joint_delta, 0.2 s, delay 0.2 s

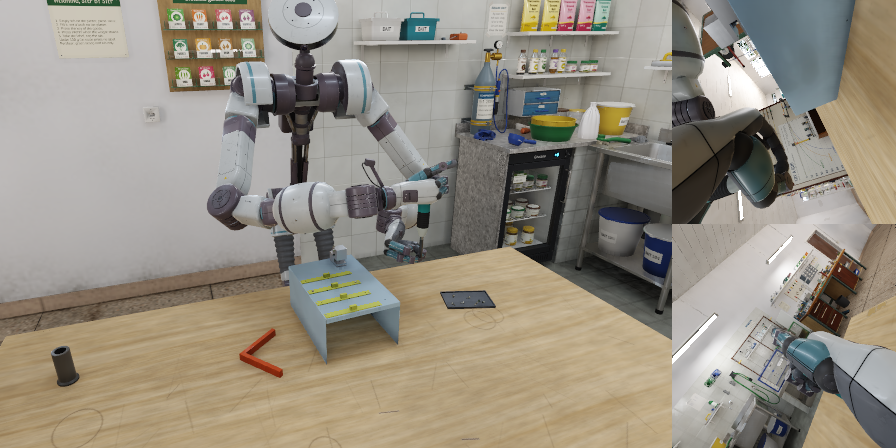R joints 63 19 -53 87 123 -38 19, 674 218 392, -54 84 2, 84 54 2, 0, tips 85 117 98, 32 52 86, 7 52 85. L joints 31 37 -45 111 -48 -37 4, 722 146 177, 90 41 -12, -43 89 -15, 0, tips 26 -49 133, 28 -64 135, 9 -55 81. Torso joints 530. Base. Camera 1755 -470 752, -88 30 -37, 33 94 -1

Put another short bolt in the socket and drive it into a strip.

R495499501499501499497500t498501500i500502494m500503493 L501501500503503498498500t499496498i500502498m500500500 B500500500
